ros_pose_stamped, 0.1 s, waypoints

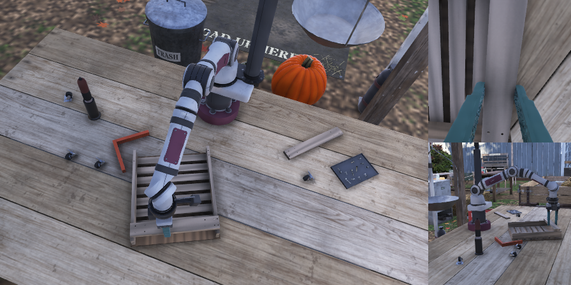R 534 25 73, 0 1 -100, 90 44 0, 37. Camera 806 200 986, -54 -13 -83, -33 94 7
pose: {position: {x: 0.5340, y: 0.0254, z: 0.0727}, orientation: {x: -0.530, y: -0.848, z: -0.002, w: 0.004}}
gripper: {position: 0.0369}

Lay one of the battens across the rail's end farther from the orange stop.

pose: {position: {x: 0.5342, y: 0.0247, z: 0.0684}, orientation: {x: -0.532, y: -0.847, z: 0.001, w: 0.002}}
gripper: {position: 0.0004}
